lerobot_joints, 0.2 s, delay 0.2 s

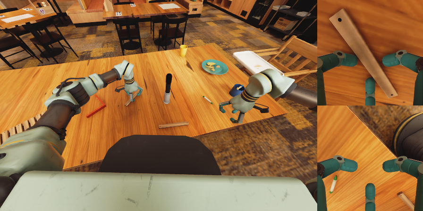R joints 74 71 -82 115 -130 102 73, 406 -381 92, 0 1 -100, -49 87 1, 46, tips 0 -31 133, 27 16 133, -26 16 132. L joints 70 25 -80 66 -138 101 71, 596 190 5, -1 0 -100, 47 88 0, 46, tips 0 31 133, 27 -15 133, -27 -15 133. Torso joints 330. Base. Camera 99 0 595, 58 1 -81, 2 -100 0
{"right_j1.pos": 73.9, "right_j2.pos": 71.1, "right_j3.pos": -82.4, "right_j4.pos": 115.2, "right_j5.pos": -129.6, "right_j6.pos": 102.4, "right_j7.pos": 72.7, "right_grip.pos": 32, "right_thumb_x.pos": 0.0, "right_thumb_y.pos": -31.3, "right_thumb_z.pos": 132.9, "right_index_x.pos": 26.8, "right_index_y.pos": 15.6, "right_index_z.pos": 132.6, "right_middle_x.pos": -26.4, "right_middle_y.pos": 15.6, "right_middle_z.pos": 132.4, "left_j1.pos": 70.3, "left_j2.pos": 25.3, "left_j3.pos": -80.4, "left_j4.pos": 65.9, "left_j5.pos": -137.8, "left_j6.pos": 101.1, "left_j7.pos": 70.8, "left_grip.pos": 32, "left_thumb_x.pos": 0.0, "left_thumb_y.pos": 31.0, "left_thumb_z.pos": 132.7, "left_index_x.pos": 26.9, "left_index_y.pos": -15.3, "left_index_z.pos": 132.9, "left_middle_x.pos": -26.9, "left_middle_y.pos": -15.3, "left_middle_z.pos": 132.7, "t1.pos": 330.3, "forward.pos": 0.0, "left.pos": 0.0, "turn_left.pos": 0.0}

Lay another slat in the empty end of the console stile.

{"right_j1.pos": 73.9, "right_j2.pos": 71.1, "right_j3.pos": -82.4, "right_j4.pos": 115.2, "right_j5.pos": -129.6, "right_j6.pos": 102.4, "right_j7.pos": 72.7, "right_grip.pos": 32, "right_thumb_x.pos": 0.0, "right_thumb_y.pos": -30.7, "right_thumb_z.pos": 132.1, "right_index_x.pos": 26.3, "right_index_y.pos": 15.7, "right_index_z.pos": 132.5, "right_middle_x.pos": -26.9, "right_middle_y.pos": 15.5, "right_middle_z.pos": 132.0, "left_j1.pos": 70.2, "left_j2.pos": 25.3, "left_j3.pos": -80.4, "left_j4.pos": 66.0, "left_j5.pos": -137.8, "left_j6.pos": 101.1, "left_j7.pos": 70.8, "left_grip.pos": 19, "left_thumb_x.pos": 0.0, "left_thumb_y.pos": 22.5, "left_thumb_z.pos": 132.7, "left_index_x.pos": 18.9, "left_index_y.pos": -11.0, "left_index_z.pos": 133.0, "left_middle_x.pos": -19.3, "left_middle_y.pos": -10.9, "left_middle_z.pos": 132.9, "t1.pos": 330.3, "forward.pos": 0.0, "left.pos": 0.1, "turn_left.pos": 0.0}
